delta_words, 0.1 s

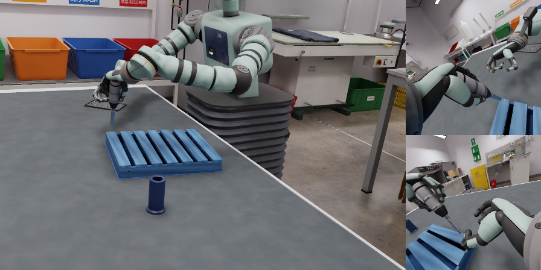R -270 435 1429, 40 44 -81, -89 -2 -45, 23, tips 13 15 91, 13 64 92, 5 37 62. L -241 383 1329, -14 92 36, 91 27 -33, 26, tips 13 -18 104, 20 -56 105, 6 -56 105. Base. Camera 567, 3 35 94, 100 -9 0

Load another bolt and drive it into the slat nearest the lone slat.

R right 2 away 19 tipaway 2 ccw 7 tipleft 3 close 14t501509500i501488500m500500499 L up 1 close 15t504474492i498514495m499513495 B500500500
